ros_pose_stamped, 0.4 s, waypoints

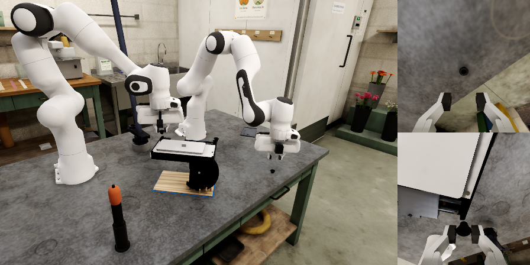R 290 -33 228, 0 0 -100, -57 -82 0, 22. L 631 378 91, 0 0 -100, 71 70 0, 36. Camera 1133 -550 649, -69 60 -41, 65 76 2
right_pose: {position: {x: 0.2899, y: -0.0332, z: 0.2278}, orientation: {x: -0.955, y: 0.298, z: 0.000, w: 0.002}}
right_gripper: {position: 0.0217}
left_pose: {position: {x: 0.6312, y: 0.3785, z: 0.0906}, orientation: {x: 0.387, y: 0.922, z: 0.000, w: 0.000}}
left_gripper: {position: 0.0362}

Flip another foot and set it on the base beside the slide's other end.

right_pose: {position: {x: 0.2913, y: -0.0325, z: 0.2148}, orientation: {x: -0.955, y: 0.298, z: 0.004, w: 0.004}}
right_gripper: {position: 0.0141}
